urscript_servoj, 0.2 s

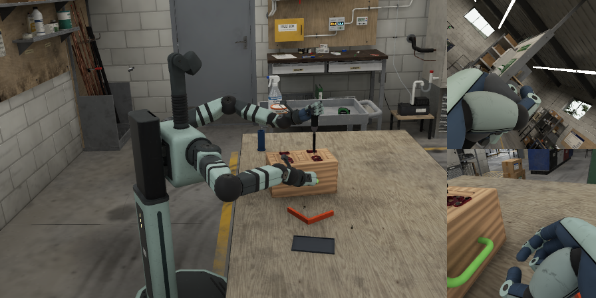R joints 85 106 92 125 24 -6 -28, 441 -334 136, 29 76 -58, 94 -35 1, 4, tips 15 27 90, 15 49 91, 5 37 62, -8 34 55. L joints 112 -8 54 61 -37 23 33, 572 -256 399, -13 -94 30, -97 6 -23, 0, tips 33 -54 86, 16 -30 64, 5 -28 61, -8 -26 55. Torso joints 599. Base. Camera -539 -1698 892, 39 85 -34, 90 -43 -5
servoj([1.4764, 1.8544, 1.6075, 2.1881, 0.4227, -0.1080, -0.4844]) # right
rq_move(243) # right
set_thumb([0.015, 0.027, 0.090]) # right
set_index([0.015, 0.049, 0.091]) # right
set_middle([0.005, 0.037, 0.062]) # right
set_ring([-0.008, 0.034, 0.055]) # right
servoj([1.9529, -0.1476, 0.9359, 1.0706, -0.6433, 0.4017, 0.5701]) # left
rq_move(255) # left
set_thumb([0.033, -0.054, 0.086]) # left
set_index([0.016, -0.030, 0.064]) # left
set_middle([0.005, -0.028, 0.061]) # left
set_ring([-0.008, -0.026, 0.055]) # left
set_torso([0.599])
set_base([0.000, 0.000, 0.0000])

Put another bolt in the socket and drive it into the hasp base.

servoj([1.4541, 1.7625, 1.6713, 2.2690, 0.6547, 0.1941, -0.4711]) # right
rq_move(255) # right
set_thumb([0.015, 0.033, 0.087]) # right
set_index([0.016, 0.042, 0.087]) # right
set_middle([0.005, 0.037, 0.059]) # right
set_ring([-0.008, 0.034, 0.053]) # right
servoj([1.9399, -0.1409, 0.9221, 1.0667, -0.6455, 0.4057, 0.5617]) # left
set_thumb([0.028, -0.064, 0.080]) # left
set_index([0.017, -0.037, 0.042]) # left
set_middle([0.005, -0.038, 0.044]) # left
set_ring([-0.007, -0.037, 0.041]) # left
set_base([0.000, 0.000, -0.0004])
